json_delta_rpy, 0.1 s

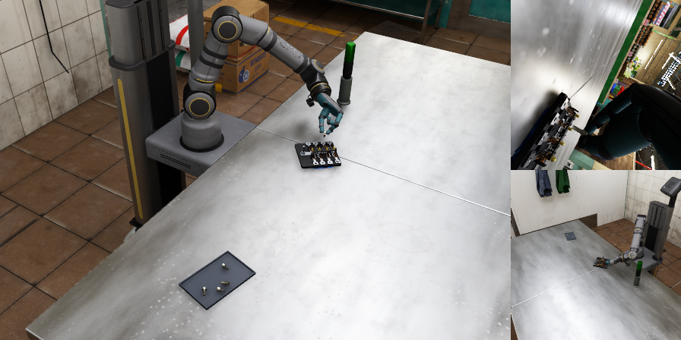R 473 71 57, 13 -89 -44, 99 15 0, 0, tips 13 29 104, 13 47 106, 6 37 60. Base. Camera 996 -1200 949, -41 68 -61, 85 52 1

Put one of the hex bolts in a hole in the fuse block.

{"arm": {"position": {"x": 0.2, "y": 0.2, "z": -1.1}, "grip": 0.01}}
